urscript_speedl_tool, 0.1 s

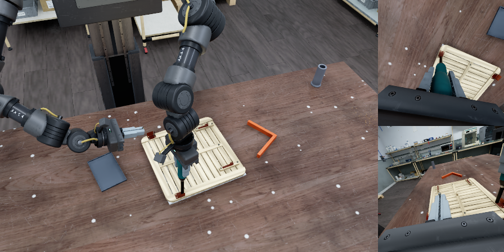R -162 851 746, 89 22 39, 40 -1 -92, 2. L -15 841 585, 0 100 -1, -55 0 84, 34. Base. Camera 1007, 1 74 67, 100 -1 0

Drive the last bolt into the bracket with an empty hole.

speedl(in_tool([0.000, 0.000, 0.000, 0.00, 0.00, 0.00]), a=5) # right
rq_move(249) # right
speedl(in_tool([0.006, -0.001, -0.040, 0.03, -0.02, -0.05]), a=5) # left
rq_move(254) # left
set_base([0.000, 0.000, 0.00])
